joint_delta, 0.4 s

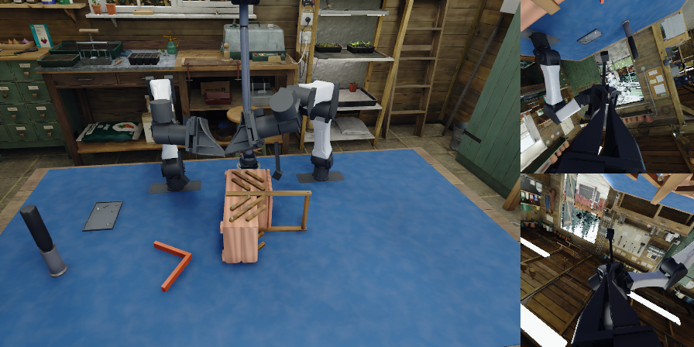R joints 7 -27 133 -25 29 -23, 366 -119 315, 37 93 7, -79 35 -51, 1. L joints 37 22 58 49 29 -67, 371 -95 325, -22 -93 -29, 79 -35 51, 6. Camera 1113 -134 744, -82 14 -55, 15 99 2

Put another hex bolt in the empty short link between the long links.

R500500500500500500513 L500500500500500500494
